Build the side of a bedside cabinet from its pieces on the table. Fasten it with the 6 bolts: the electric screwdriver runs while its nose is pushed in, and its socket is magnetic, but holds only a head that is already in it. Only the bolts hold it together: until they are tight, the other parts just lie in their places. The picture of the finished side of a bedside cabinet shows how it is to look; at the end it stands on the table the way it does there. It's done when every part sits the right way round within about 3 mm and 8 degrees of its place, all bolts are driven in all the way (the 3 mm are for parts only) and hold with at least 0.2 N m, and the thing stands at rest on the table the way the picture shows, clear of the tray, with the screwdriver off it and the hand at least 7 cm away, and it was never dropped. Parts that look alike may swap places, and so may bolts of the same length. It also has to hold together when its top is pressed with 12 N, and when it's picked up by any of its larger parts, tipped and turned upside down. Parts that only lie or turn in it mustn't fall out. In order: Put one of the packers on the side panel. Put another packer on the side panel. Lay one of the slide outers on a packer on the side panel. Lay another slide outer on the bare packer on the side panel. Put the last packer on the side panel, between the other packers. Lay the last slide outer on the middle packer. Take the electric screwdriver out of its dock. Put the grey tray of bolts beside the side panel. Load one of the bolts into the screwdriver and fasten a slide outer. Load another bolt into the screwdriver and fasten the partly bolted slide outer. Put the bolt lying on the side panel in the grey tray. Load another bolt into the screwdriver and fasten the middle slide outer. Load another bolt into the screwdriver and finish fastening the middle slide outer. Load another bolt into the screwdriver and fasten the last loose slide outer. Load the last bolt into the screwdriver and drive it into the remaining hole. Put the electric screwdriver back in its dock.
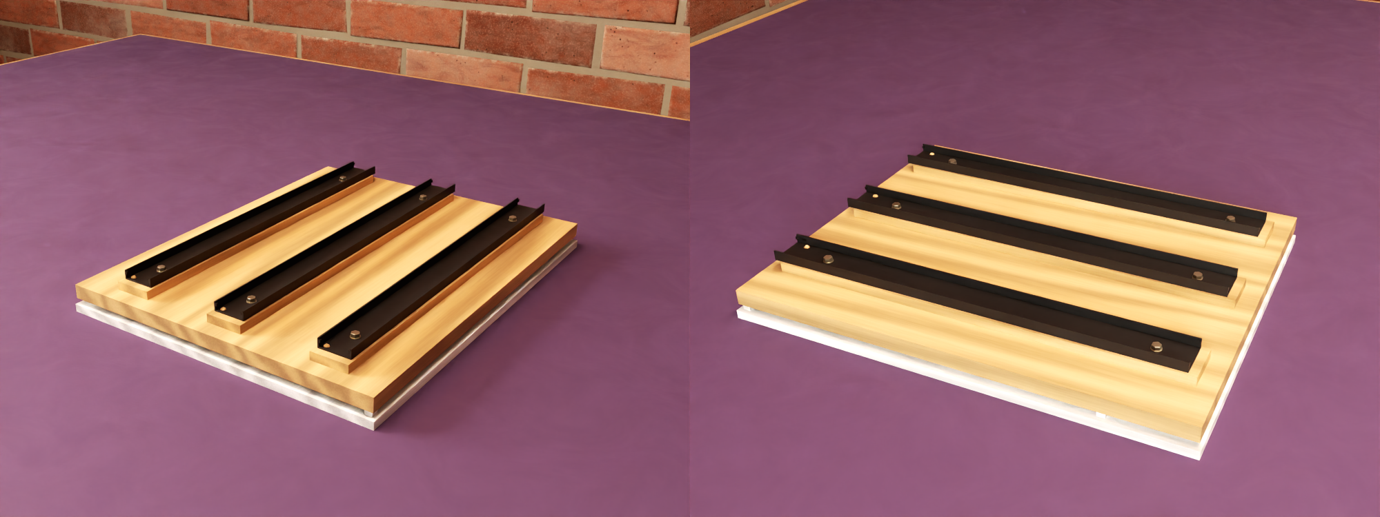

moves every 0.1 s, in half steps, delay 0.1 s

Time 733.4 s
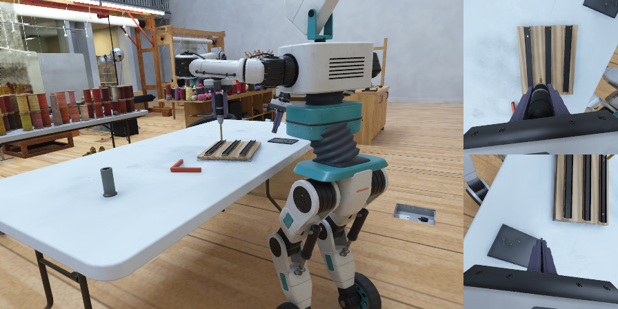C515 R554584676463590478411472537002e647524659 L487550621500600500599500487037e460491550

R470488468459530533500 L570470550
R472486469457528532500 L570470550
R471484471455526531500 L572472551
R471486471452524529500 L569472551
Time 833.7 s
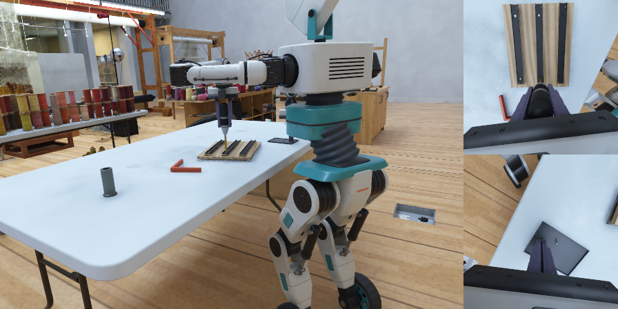C515 R578597673500600499402500519002e652525659 L490559603500600500599500488037e457498537

L496498495
L502498492
L505498496
L508498502
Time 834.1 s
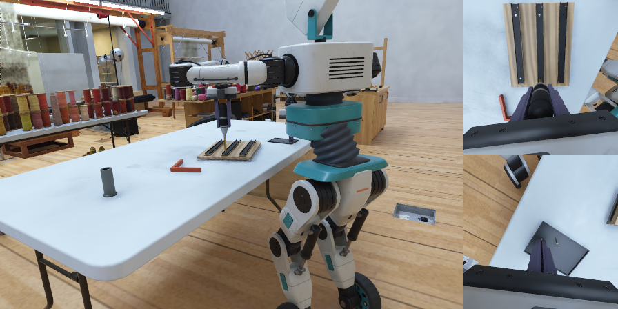C515 R578597673500600499402501519002e652525659 L489559602500600501599500488037e457499536

L506500506497502501500
L499502502
L496502500
hold
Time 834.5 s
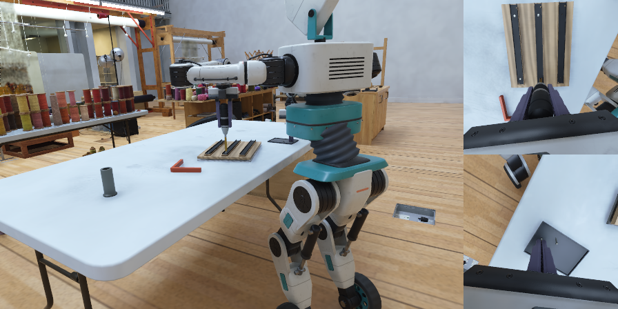C515 R578597673500600499402501519002e652525659 L490560603499600500599501487037e457499537

hold
hold
hold
hold
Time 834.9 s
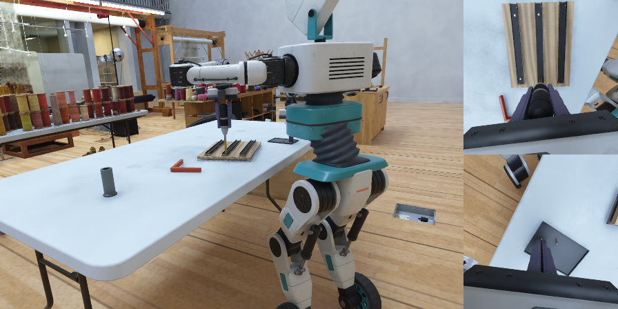C515 R578597673500600499402501519002e652525659 L490560603500600501599500487037e457499537

L500500500
L500502500
L497502501
L495502501
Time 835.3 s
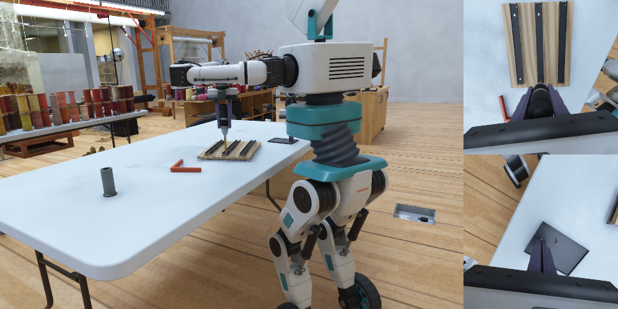C515 R578597673500600499402501519002e652525659 L490560603500600501599500487037e457499537

L498502499
L504502493
L504502498
L501502505
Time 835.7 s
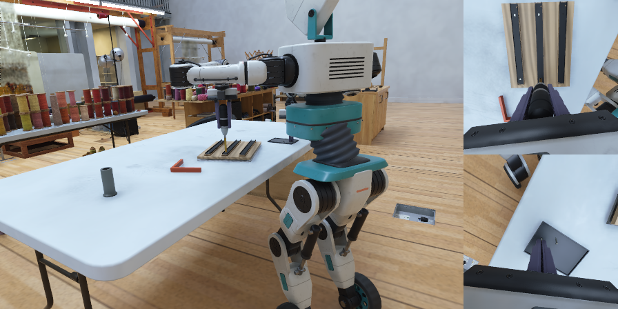C515 R578597673500600499402500519002e652525659 L490560603500600501599500487037e457499536

L498502503
L496502495
L499502495
L500502500
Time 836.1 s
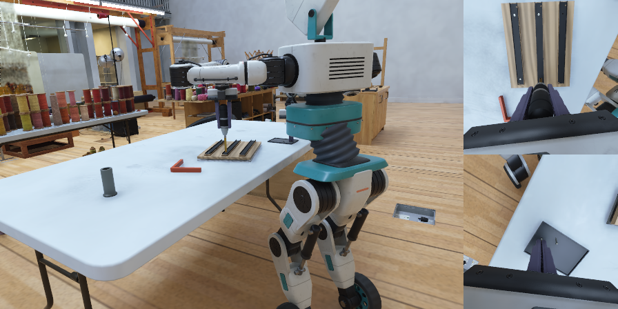C515 R578597673500600499402500519002e652525659 L489560603500600501599500487037e457499536

L501502503
hold
hold
L500502500
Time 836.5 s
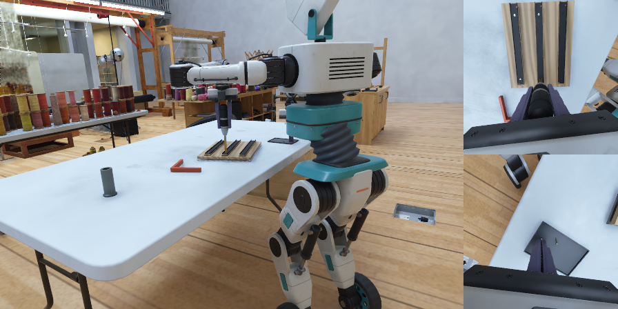C515 R578597673500600499402500519002e652525659 L490560603500600501599500487037e457499537

hold
hold
L500506500
hold
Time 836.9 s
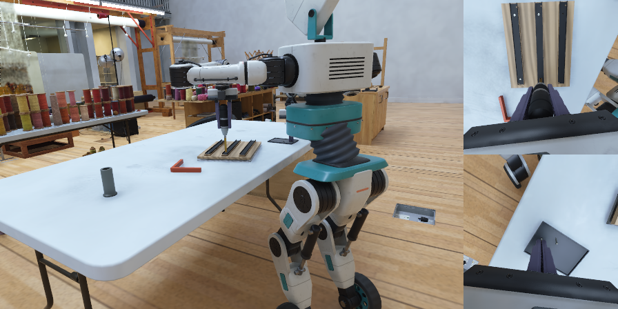C515 R578597673500600499402500519002e652525659 L490560603500600501599500487037e457499537

L500506500
L500506500
L500508500
hold
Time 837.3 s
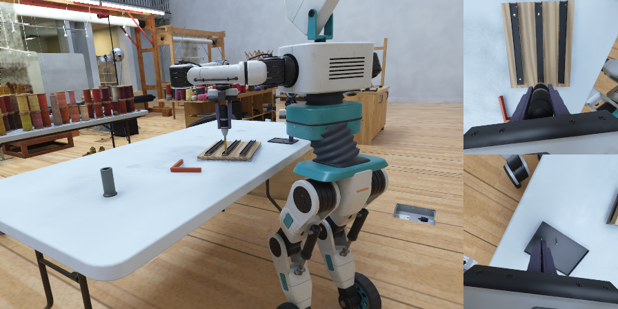C515 R578597673500600499402500519002e652525659 L490561603500600501599500487037e457499537

hold
L500508500
hold
hold
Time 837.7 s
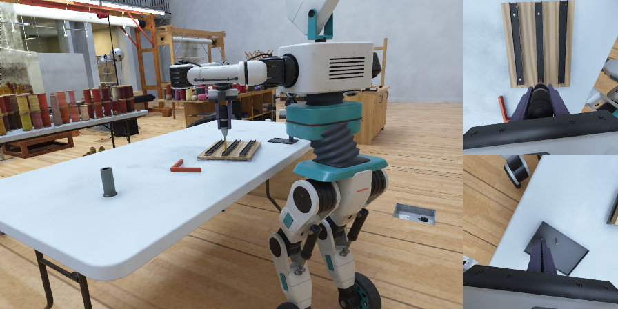C515 R578597673500600499402500519002e652525659 L490561603500600501599500487037e457500537

hold
hold
L500508500
hold
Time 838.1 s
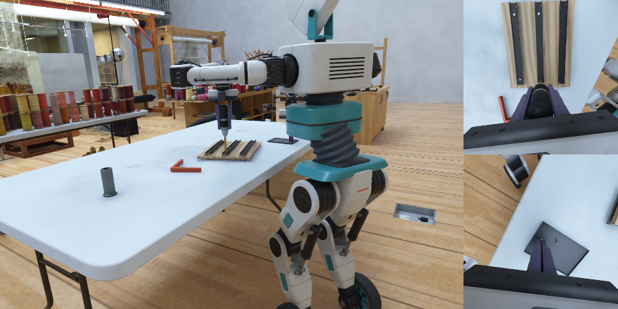C515 R578597673500600499402500519002e652525659 L490561603500600501599500487037e457500537

hold
hold
L500508500
hold
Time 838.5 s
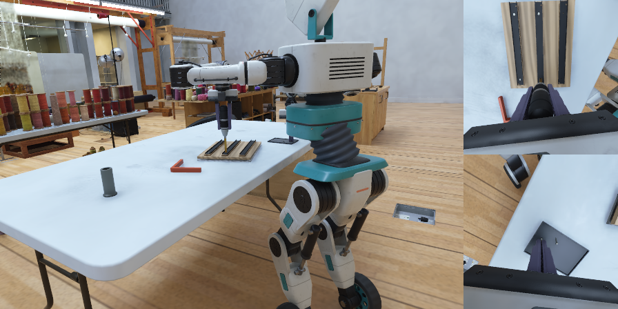C515 R578597673500600499402500519002e652525659 L490562603500600501599500487037e457500537

hold
hold
hold
hold
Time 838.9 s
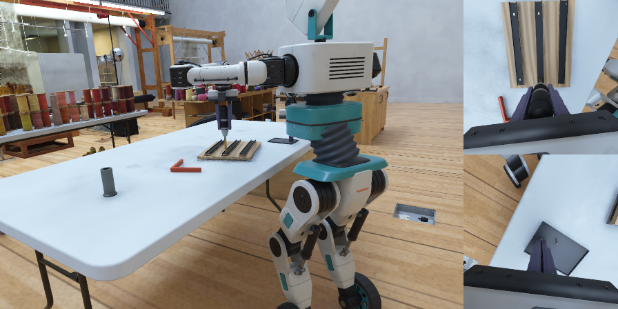C515 R578597673500600499402500519002e652525659 L490562603500600501599500487037e457500537

hold
hold
L500508500e504562505
hold
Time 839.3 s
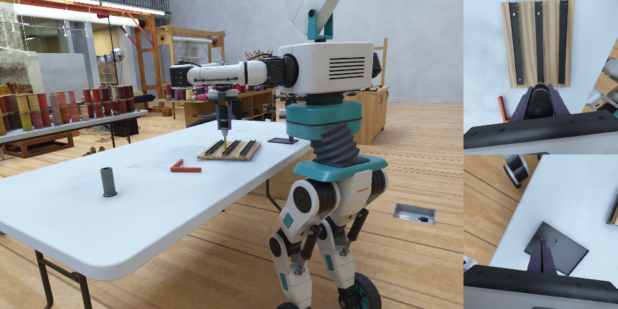C515 R578597673500600499402500519002e652525659 L490562603500600501599500487037e457500537

hold
hold
L500508500
hold
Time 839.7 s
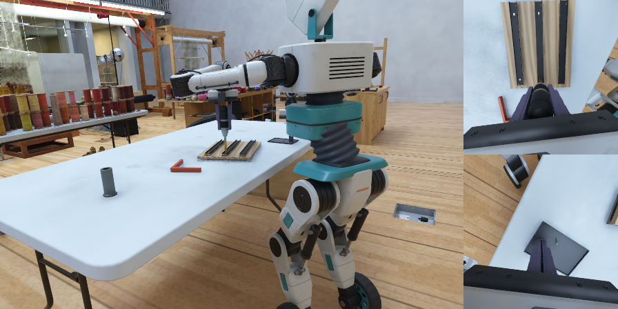C515 R578597673500600499402500519002e652525659 L490562603500600501599500487037e458507538

L500508500
hold
L500508500
hold
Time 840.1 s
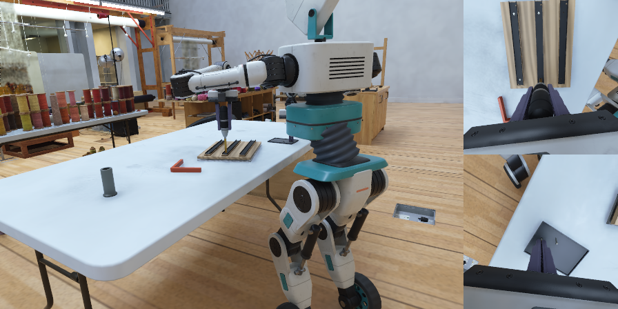C515 R578597673500600499402500519002e652525659 L490562603500600501599500487037e458507538

L500508500
hold
L500508500
hold
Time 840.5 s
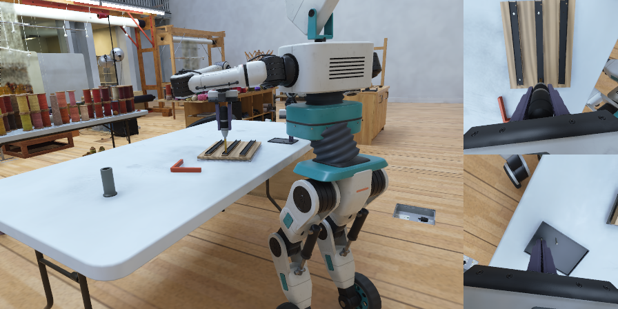C515 R578597673500600499402500519002e652525659 L490563603500600501599500487037e458507538

L500508500
hold
hold
hold
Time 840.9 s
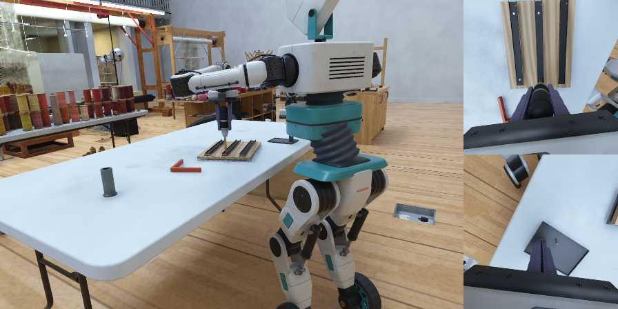C515 R578597673500600499402500519002e652525659 L490563603500600501599500487037e458507538

hold
L500508500
hold
hold
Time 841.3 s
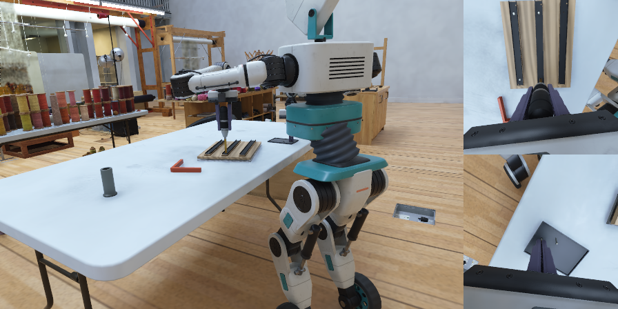C515 R578597673500600499402500519002e652525659 L490563603500600501599500488037e458508538

hold
L500508500
hold
hold
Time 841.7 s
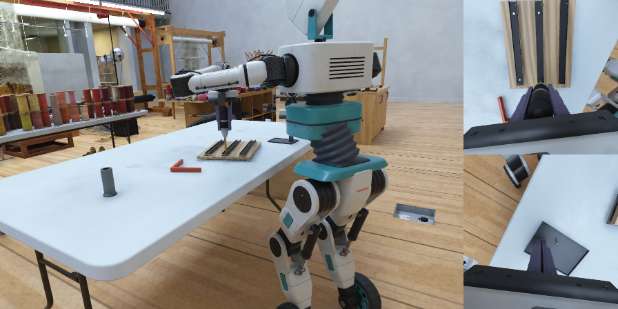C515 R578597673500600499402500519002e652525659 L490563603500600501599500487037e458508538

hold
Le505538503
hold
hold
hold
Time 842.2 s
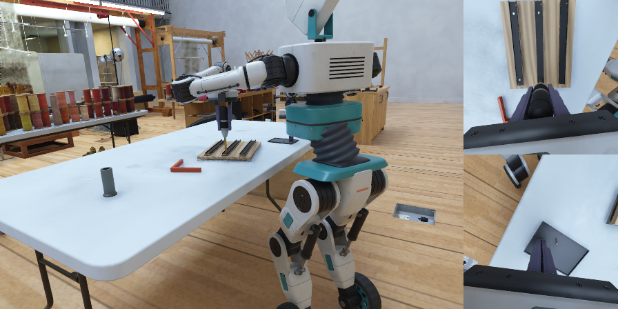C515 R578597673500600499402500519002e652525659 L490563603500600501599500487037e459512538

hold
R500498500 L500504500
R500490500 L500498500
R500476500 L500490500
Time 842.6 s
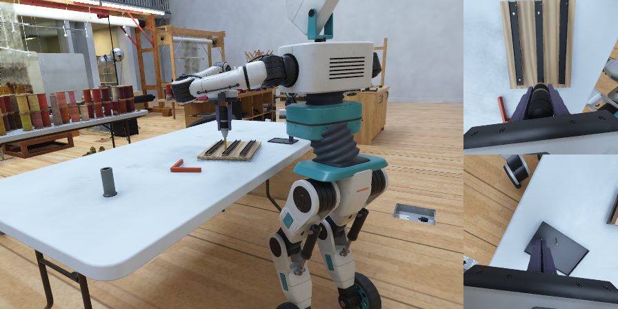C515 R579597673501600499402501519002e652525659 L490563603500600501599500487037e459512538

R498464499 L500482500
R493460496496504507500 L508470507e499482513
R485462493490510513500 L515460518e500470528
R473472491485516521500 L524462533e503464542
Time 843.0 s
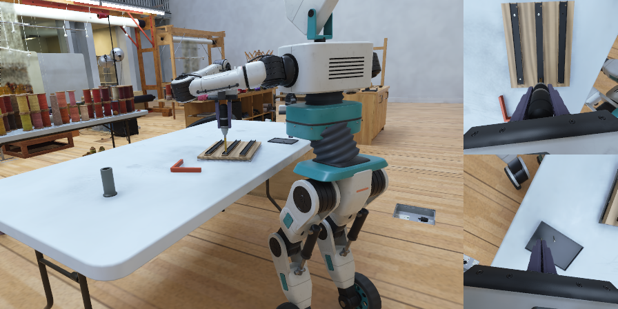C515 R578590673499600498402499520002e653522660 L490559603500600500599500487037e458510540

R462482486480522530500 L534466544e508466556
R455490482474526536500 L544466555e513460567
R453492481470528538500 L552466562e521454573
R449490483467528539500e528532482 L554464565e528450573
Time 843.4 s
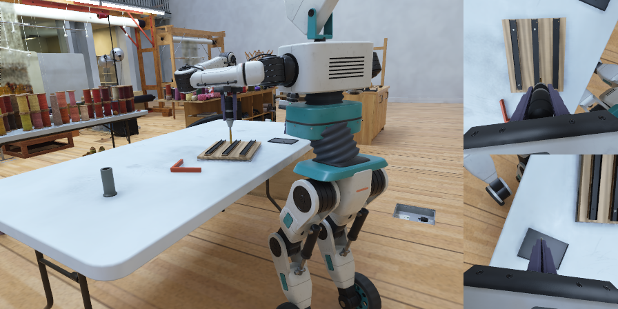C515 R570585670477596485409484537002e658524658 L497552613500600500599500487037e460502552

R450492482466528538500 L552466564
R450490482462526536500 L551466566e539466570
R451484484460524535500 L555464568e544454566
R453488481459522533500 L554466565
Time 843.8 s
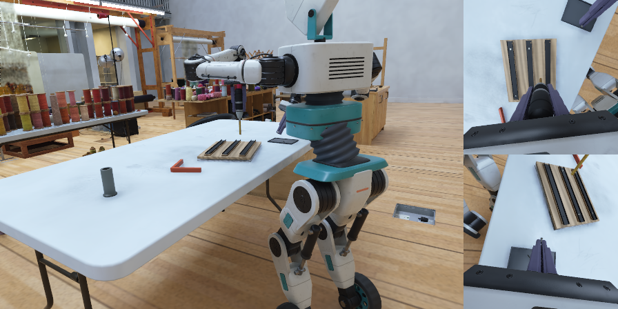C515 R559582666447579469425474561002e663531654 L509544627500600500599500487037e468493569

R455488482459520533500 L552468564
R455486482457518532500 L549470562
R456484483454516530500 L545472557
R455484485455514529500 L538484546
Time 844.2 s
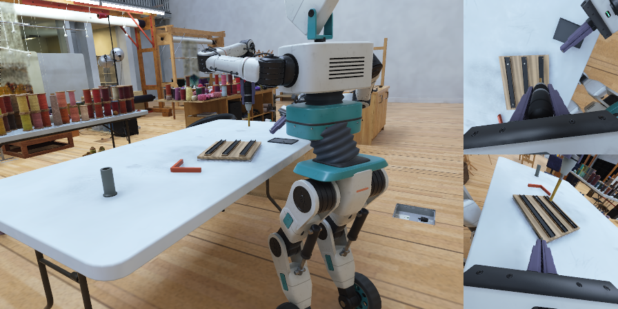C515 R548579662425551458442480579002e662541648 L521538642500600499599500487037e480486583

R457484486458510526500 L528496535
R458488484467506520500 L515508521
R461490483477504514500 L508516510
R464494483488504509500 L503516502
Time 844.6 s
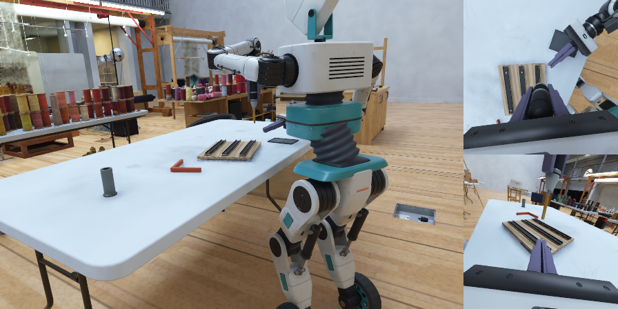C515 R539576659414521453451497587002e654550643 L527537650500600500599500487037e488485590

R466498482493502503500 L500510500
R470498484
R473498486
R481500489
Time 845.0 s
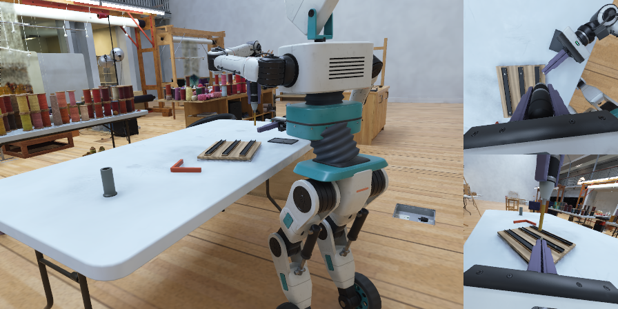C515 R531575655413514453452501588002e649553641 L527540650500600500599500487037e488487590

R488500493
hold
hold
hold
